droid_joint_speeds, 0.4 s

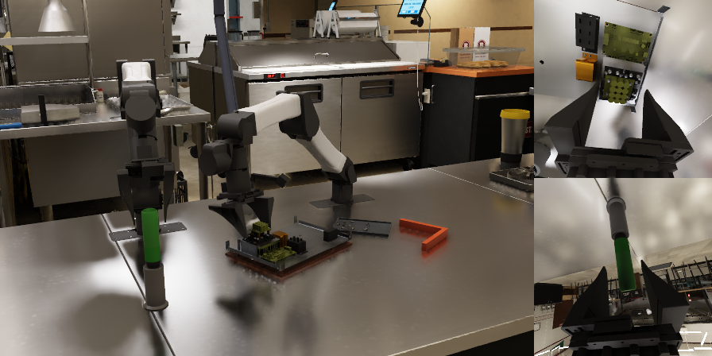R joints -11 2 96 44 89 0, 450 -372 932, 60 -10 -79, 18 98 1, 56. L joints 63 50 47 80 100 -96, 347 -103 829, 17 3 -98, 37 -93 3, 73. Camera 1538 -589 1307, -89 38 -26, 40 92 -2

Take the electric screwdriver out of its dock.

[0.00, 0.01, 0.05, -0.09, 0.01, 0.00, 0.25, 0.02, -0.22, -0.04, 0.03, 0.02, 0.15, 0.02]
